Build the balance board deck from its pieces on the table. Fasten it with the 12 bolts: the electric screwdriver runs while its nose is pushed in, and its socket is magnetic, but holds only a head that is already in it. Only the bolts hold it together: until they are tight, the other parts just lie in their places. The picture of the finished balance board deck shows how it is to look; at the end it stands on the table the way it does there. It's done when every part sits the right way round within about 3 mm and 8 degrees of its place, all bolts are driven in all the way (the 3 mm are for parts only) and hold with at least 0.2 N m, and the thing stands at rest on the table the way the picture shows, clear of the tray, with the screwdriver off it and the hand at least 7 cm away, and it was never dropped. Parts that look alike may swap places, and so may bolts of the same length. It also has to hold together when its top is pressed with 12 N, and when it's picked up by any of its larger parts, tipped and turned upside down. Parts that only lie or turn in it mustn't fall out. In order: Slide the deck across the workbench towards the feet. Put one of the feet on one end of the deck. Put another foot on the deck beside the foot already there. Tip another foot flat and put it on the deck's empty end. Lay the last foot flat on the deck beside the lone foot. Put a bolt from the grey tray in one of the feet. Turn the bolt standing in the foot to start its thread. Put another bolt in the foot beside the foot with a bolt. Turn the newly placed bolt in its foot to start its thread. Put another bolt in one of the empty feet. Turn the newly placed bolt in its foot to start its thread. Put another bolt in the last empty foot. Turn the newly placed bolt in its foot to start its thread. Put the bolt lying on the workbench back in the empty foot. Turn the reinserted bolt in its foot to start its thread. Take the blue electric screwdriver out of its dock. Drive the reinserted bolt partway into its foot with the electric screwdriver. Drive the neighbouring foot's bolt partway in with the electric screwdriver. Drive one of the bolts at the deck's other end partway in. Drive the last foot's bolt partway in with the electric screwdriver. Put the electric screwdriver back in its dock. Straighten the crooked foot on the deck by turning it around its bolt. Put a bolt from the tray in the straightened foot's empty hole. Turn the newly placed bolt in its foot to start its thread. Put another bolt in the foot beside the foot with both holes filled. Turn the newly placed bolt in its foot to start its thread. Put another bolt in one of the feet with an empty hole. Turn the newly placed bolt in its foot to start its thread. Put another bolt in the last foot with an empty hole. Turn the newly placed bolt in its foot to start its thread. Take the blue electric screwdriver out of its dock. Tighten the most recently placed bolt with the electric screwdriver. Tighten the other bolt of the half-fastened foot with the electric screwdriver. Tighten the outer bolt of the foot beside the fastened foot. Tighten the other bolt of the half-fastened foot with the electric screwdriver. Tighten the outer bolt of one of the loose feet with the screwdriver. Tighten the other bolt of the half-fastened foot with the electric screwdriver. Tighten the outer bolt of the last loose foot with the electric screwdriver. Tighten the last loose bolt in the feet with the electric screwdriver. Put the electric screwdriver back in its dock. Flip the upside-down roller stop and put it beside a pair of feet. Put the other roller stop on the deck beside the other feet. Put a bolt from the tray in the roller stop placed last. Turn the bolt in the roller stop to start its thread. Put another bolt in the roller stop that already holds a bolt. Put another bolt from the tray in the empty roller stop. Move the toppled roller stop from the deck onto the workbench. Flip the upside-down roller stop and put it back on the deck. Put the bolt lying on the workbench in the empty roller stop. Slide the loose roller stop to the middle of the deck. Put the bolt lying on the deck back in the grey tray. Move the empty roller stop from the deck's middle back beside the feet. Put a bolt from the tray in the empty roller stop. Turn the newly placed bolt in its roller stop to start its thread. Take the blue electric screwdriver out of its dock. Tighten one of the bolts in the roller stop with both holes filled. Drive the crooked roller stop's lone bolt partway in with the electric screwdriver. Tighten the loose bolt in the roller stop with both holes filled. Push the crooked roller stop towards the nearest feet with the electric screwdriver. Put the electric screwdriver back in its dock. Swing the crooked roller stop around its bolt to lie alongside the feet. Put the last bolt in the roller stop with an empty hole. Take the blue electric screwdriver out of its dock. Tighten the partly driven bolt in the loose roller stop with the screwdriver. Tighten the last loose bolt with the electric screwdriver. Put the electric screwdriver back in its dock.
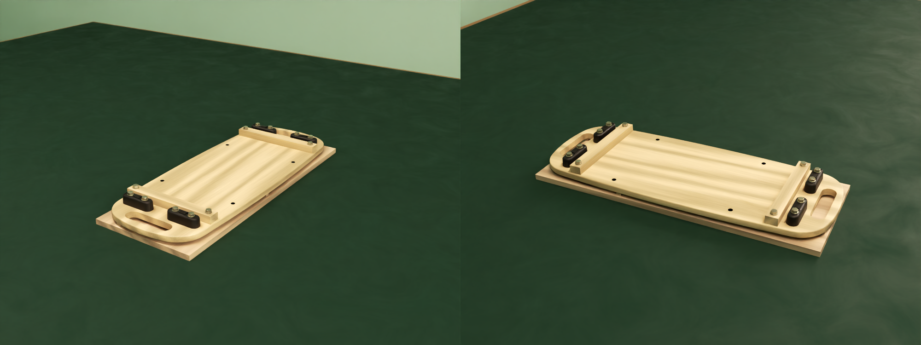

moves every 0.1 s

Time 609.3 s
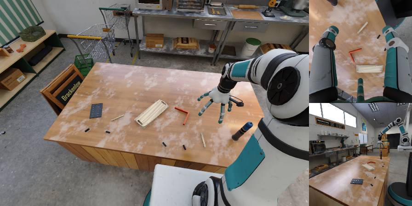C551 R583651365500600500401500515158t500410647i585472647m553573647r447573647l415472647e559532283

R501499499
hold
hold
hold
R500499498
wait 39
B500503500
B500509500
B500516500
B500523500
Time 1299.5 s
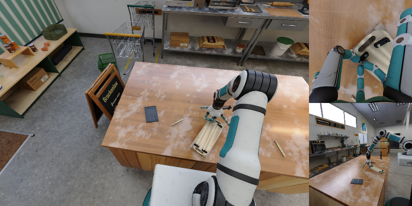C551 R607715384508599494426502432015t500484632i613463629m509513633r491513632l388463629e578574327

hold
Rt500502500m499498500r501498500
Rt500504500m497496500r503496500
Rt500505500m497496500
Rt500505500m497496500r503496500
Rt500505500m497496500r503496500
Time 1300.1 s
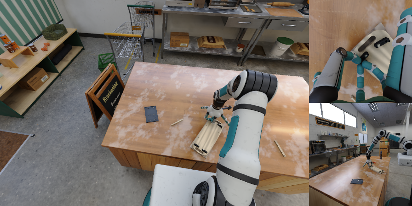C551 R607715384508599494426502432006t500489632i613463629m507509633r493509633l388463629e578574327

Rt500505500m496496500r503496500
Rt500500501m498498499r501499499
Rt500500499i498501502m498499498r501499498l502501502
Ri497501503l503501503
hold
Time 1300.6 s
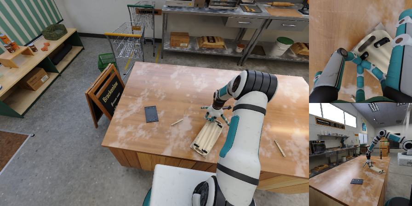C551 R607715384508599494426502432003t500491633i612464630m506507633r493508633l389464630e578574327

Ri497501502m499500499l504501503
Rl504501504
Rt500501499i499500501
Ri497501502
Rl500501500
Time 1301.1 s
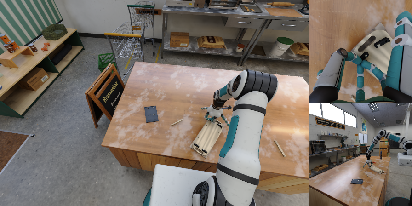C551 R607715384508599494426502432003t500491632i608465634m506507633r493508633l393465634e578574327

Ri497501502l499500499
Rt500501499i499500501
R501500499
R502500499501503500500
R502500498502521499500
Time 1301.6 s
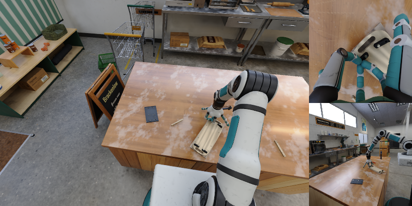C551 R607716384508599494425502434003t500491632i606465635m506507633r493508633l395466636e579574327

R501500498503540498500
R500500499504549497500
R499499499504551496500
R499499499504551496500
R499500499504550497500
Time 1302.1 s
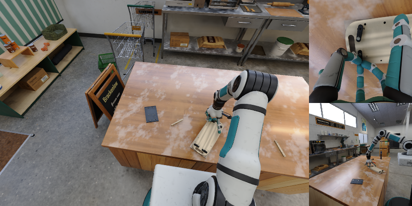C551 R607716384508599494403510523003t500491632i605465635m506507633r493508633l395466636e579574327

R500500499504550497500
R500499499504551497500
R500499499504551496500
R500500499504551496500
R499500499504550497500m498499499
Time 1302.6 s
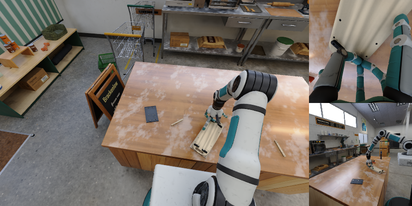C551 R607716383509599493463509593003t500491632i605465635m506507633r493508633l395466636e578574327

R500499499505550497500
R500499499504551496500
R500500499504551497500
R500500500504551497500
R501500500504551496500
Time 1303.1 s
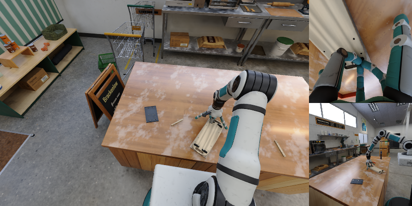C551 R607716384508599493555501584003t500491632i605465635m506507633r493508633l395466636e578575327

R500499500504550496500
R500499500505550497500t500500501
R501500500505551497500
R501500499504551497500r502498498
R500500499504550496500m499500499
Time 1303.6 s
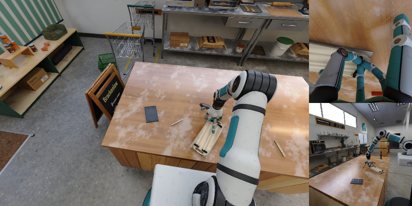C551 R607716384508599493600492504003t500490633i605465635m505507633r494508633l395466636e579575327

R500499500504550496500t500501499
R500499499504551497500
R500499499504551497500
R500499499504550496500m500499500r500498499
R500499499504550496500
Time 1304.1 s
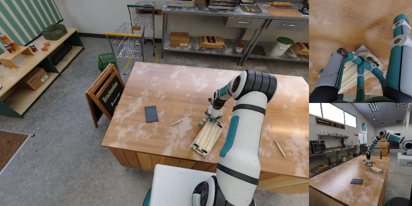C551 R607716384508599493568489427003t500491632i605465635m506507632r494509633l395466636e579575327

R500499499505551496500
R500499499504547497500m499500500
R500499499503529498500r500499500l499500499
R500498499501508499500t500499500m500501500r500501500l499500500
R500497499499482501500
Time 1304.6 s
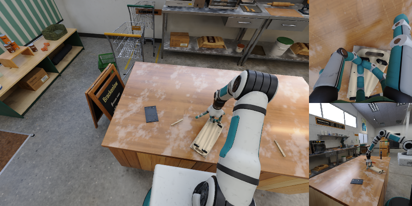C551 R607715384508599494515492401004t500490632i605465635m506507633r494509633l395466637e579574327

R500497499497462503500t500498500m501501500r499501500
R500495499496453503500t500498500m501502500r499502500l499500500
R500493499496450503500t500495500i503499497m503505500r497504500l496499497
R500492499496449503500t500492501i505499496m504507500r495506500l495498496
R500492499496449504500t500499501i506498495m501502500r499500500l495498495
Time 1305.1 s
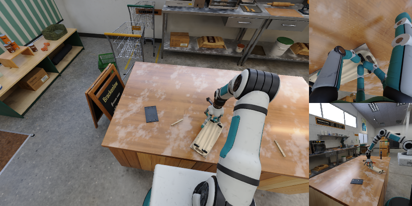C551 R607712384508599493587490451016t500484632i609465633m509512632r491513633l391465633e578573326

R500492500496450504500t500498500m501502500r499501500l496498496
R500493500496450504500i503499498m500501500
R499495500497450504500l496499496
R499497501497450504500
R499497501498449504500i501500499l496499496
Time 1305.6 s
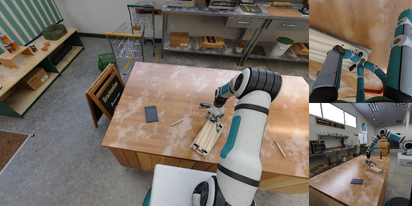C551 R607710384507600494594495533017t500483632i611464631m510513632r490513633l390465632e578571325

R499498501498449504500
R500497501498450504500
R499497502498450504500
R499497502499449503500
R499498501499449503500
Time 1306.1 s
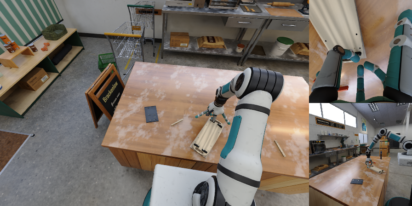C551 R606709386505600497518502598017t500483632i611464631m510513632r490513633l390465632e578570325

R499498501499450503500
R499498501499450503500
R499497502500449502500
R499497502500449502500
R499497501500449502500
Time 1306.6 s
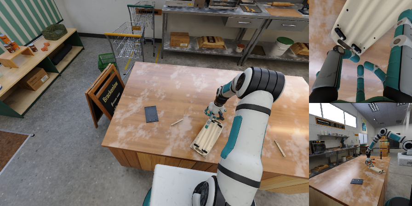C551 R605708387502600499431503572017t500483632i611464631m510513632r490513633l390465632e578570324

R500497501500450502500
R500497501501455502500
R499498501501461502500
R499498500500472501500
R499499500500483500500
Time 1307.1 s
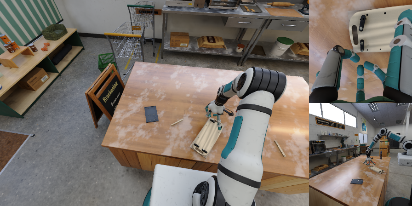C551 R605707388500600500401500513017t500483632i611464631m510513632r490513633l390465632e579569324

R500499500501492500500
hold
hold
hold
hold
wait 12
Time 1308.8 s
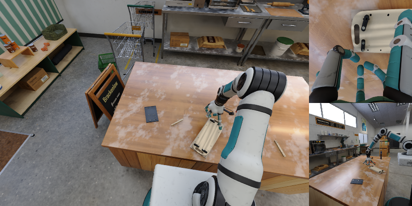C551 R605707388500600501400500507017t500483632i611464631m510513632r490513633l390465632e579569324

R500500498499494500500
R501502496498477498500t500501500
R503504494497462497500
R503506493496455498500
R503506493496455498500
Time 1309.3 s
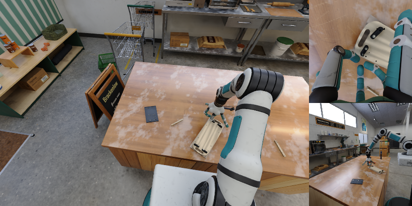C551 R606710386504600497413502452016t500484632i611464631m510513632r490513633l390465632e579570325

R503506493495456499500
R503506493495461499500
R502507496497475499500
R500507498499488500500
R500504499
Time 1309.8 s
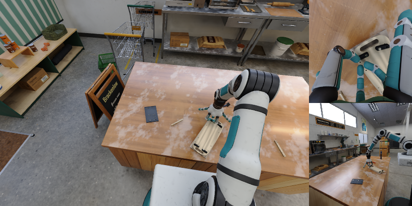C551 R607714384507600494446499416016t500484632i611464631m510513632r490513633l390465632e578573326

R500501499500499500500
R500499499
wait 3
R500500499
R500502499
R501503499
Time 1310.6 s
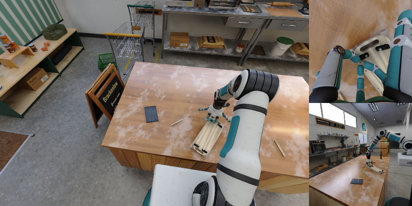C551 R607714384508600494446499416016t500484632i611464631m510513632r490513633l390465632e578573327

R501503499
R500502499
hold
hold
Rt500501500m499499500r501499500l497499497
Rt500504500m497496500r503496500
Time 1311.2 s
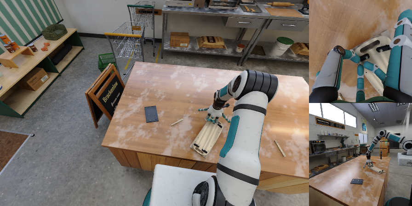C551 R607716384508600494446499416015t500485632i611464631m509513632r491513633l390465632e579574327

hold
Rt500504500m497496500r503496500
Rt500505501m497496500r503496500
Rm497496500r503496500
Rt500505500m496496500r504495500
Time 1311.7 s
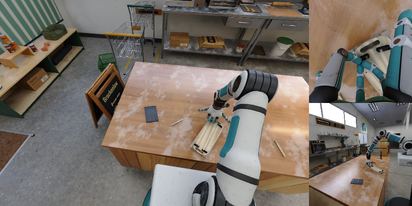C551 R607715384508600494446499416004t500491633i611464631m507508634r493508634l390464631e579574327

Rt500501499m498498499r502499498
Rt500502498i500500499m498498497r502499497l499499499
Ri499500501l500499500
Ri499500501m499499498r501499499l501500501
Rm499499499r501499499
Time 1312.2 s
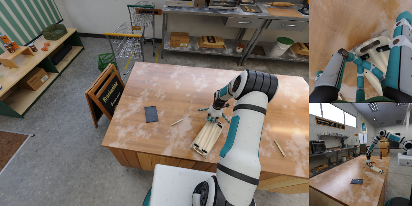C551 R607716383508600494446499416001t500493632i609464632m506507633r495507632l390464632e579574327

Ri499500500
hold
hold
Ri498501502l501500501
R501499499500502499500
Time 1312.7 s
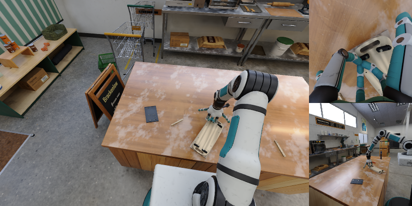C551 R607716383508599494446499416000t500493632i608465634m506507633r495507632l391464632e579574327

R501499499501518498500
R500500500503539497500
R500500500505550497500
R500499499505553497500
R501499498504553497500
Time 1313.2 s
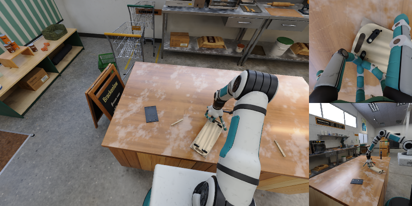C551 R607716384508599494403506478000t500493632i606466635m506507632r495507632l391464633e579574327

R500500499504553496500
R500500499504553496500
R500499499504553496500r501499500
R500499499504553497500
R500499500505553497500
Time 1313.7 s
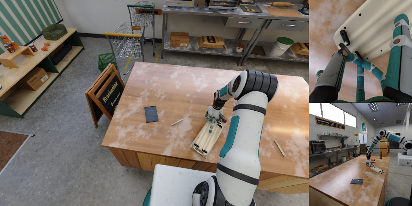C551 R607716384508599493423511563000t500493632i606466635m505506632r495506632l391464633e579574327

R500500499505553496500
R500500499504553496500
R499500499504553497500
R499500499504553497500
R500499499504553496500
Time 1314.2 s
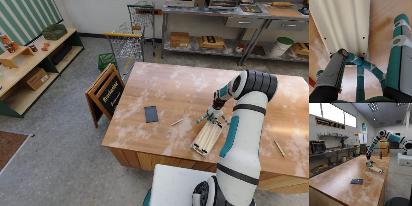C551 R607716384508599493521505598000t500493632i606466635m506506632r495506632l391464633e578574327

R500499499504553496500
R500499499505553496500
R500500500505554496500
R500500500505554497500
R500500499505553497500
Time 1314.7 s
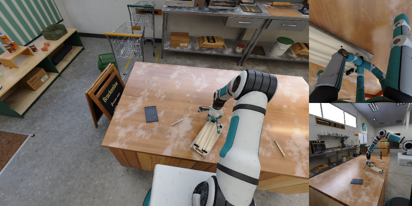C551 R607716384508599493594495534000t500493632i606466635m506506633r495506632l391464633e578575327

R501499499504553496500
R500500499504553496500
R500500499505553496500
R500499499505553497500
R501499499504553497500
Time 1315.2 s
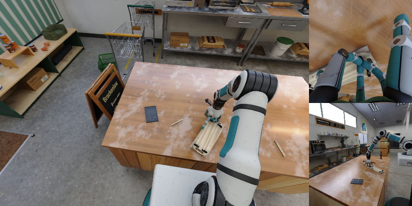C551 R607716384508599494585490448000t500493632i606466635m506506633r495506632l391464633e579574327

R501500499504553496500
R500500499504553496500
R500499499505552496500
R501499499503535498500
R500498499t500499500m500501500r500501500
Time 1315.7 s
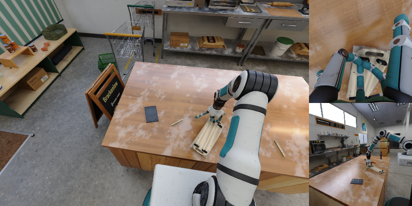C551 R607715384508599493512493401000t500493632i606466635m505506632r495506632l391464633e579574327

R500497500499488501500t500497500i502499499m501502500r499502500l499500499
R500495500498469502500m502502500r498503500
R500492500497458503500t500496500i502499498m503503500r497504500l498500498
R500488499497453503500t500499500i502499498m501501500r499501500
R502487495498453504500t500496500i504499497m502503500r498503500l496499496
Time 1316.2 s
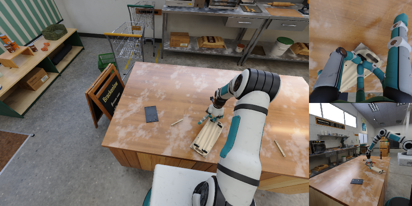C551 R607712384508599494562490422007t500489632i606465635m508509632r493509632l393465634e578572326

R505488491499455505500t500495500m502504500r497504500l496499497
R508491489501459506500t500495501r497504501
R509493488502462506500i504499496r498503501
R508494489502470505500l497499497
R506496492502480503500
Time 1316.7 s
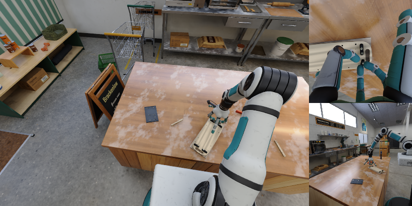C551 R611708379501600499599499487016t500484633i612464630m510513632r490513633l389464631e582567321

R503498495501489502500
hold
hold
hold
hold
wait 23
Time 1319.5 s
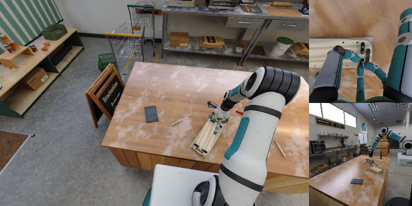C551 R611708378500600500600500493016t500484633i613464629m510513632r490513633l387464629e583566320

R486498501500498500500
R465498504500496500500
R450499506500494500500
R445500507501494500500
R444500507501494500500
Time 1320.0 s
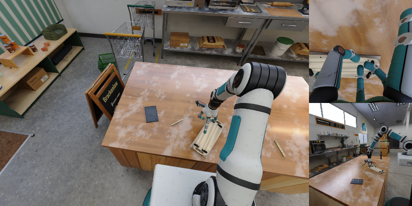C551 R590708381500600500600500502017t500484633i613464629m510513632r490513633l387464629e573564322

R445499506500494500500
R446499506500493500500
R446499507500493501500
R447500507500494501500
R448500507500494501500
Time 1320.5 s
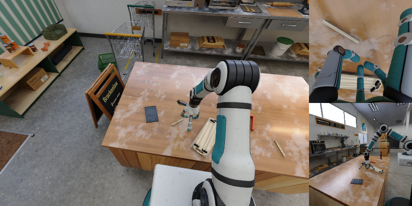C551 R560708385500600500599500514017t500484633i613464629m510513632r490513633l387464629e557563325

R447500507500494501500
R446499508500494500500
R446499508500494500500
R447499507500494501500
R447499507501493501500
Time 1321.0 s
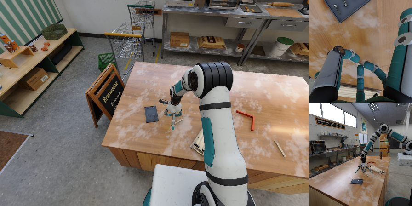C551 R531708389501600500597500525017t500484633i613464629m510513632r490513633l387464629e542565326

R447498507501493501500
R447498506500494501500
R448499505500494501500
R450503505500495501500
R454508504500496501500
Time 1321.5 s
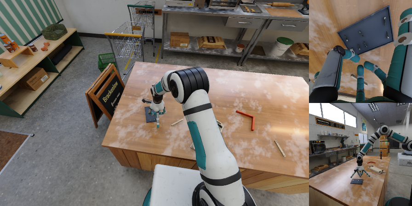C551 R505708393500600500594500535017t500484633i613464629m510513632r490513633l387464629e527571327

R462511504
R471511504501499500500
R480509503
R488506502
R495503501500500501500
